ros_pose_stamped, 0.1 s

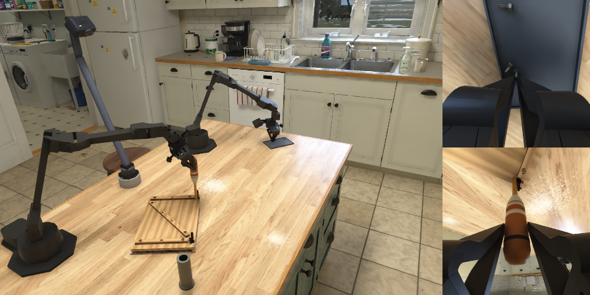R 376 3 185, 28 42 -86, -83 56 0, 31. L 420 694 16, -7 10 -99, 63 -77 -12, 2. Camera 1051 -849 784, -48 76 -44, 86 51 -5
right_pose: {position: {x: 0.3762, y: 0.0034, z: 0.1852}, orientation: {x: -0.451, y: 0.854, z: 0.122, w: 0.229}}
right_gripper: {position: 0.0309}
left_pose: {position: {x: 0.4204, y: 0.6936, z: 0.0155}, orientation: {x: -0.940, y: -0.336, z: 0.018, w: 0.059}}
left_gripper: {position: 0.0022}

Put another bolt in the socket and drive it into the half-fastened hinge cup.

right_pose: {position: {x: 0.3760, y: 0.0030, z: 0.1879}, orientation: {x: -0.452, y: 0.853, z: 0.123, w: 0.230}}
right_gripper: {position: 0.0266}
left_pose: {position: {x: 0.4203, y: 0.6936, z: 0.0156}, orientation: {x: -0.940, y: -0.337, z: 0.019, w: 0.059}}
left_gripper: {position: 0.0006}
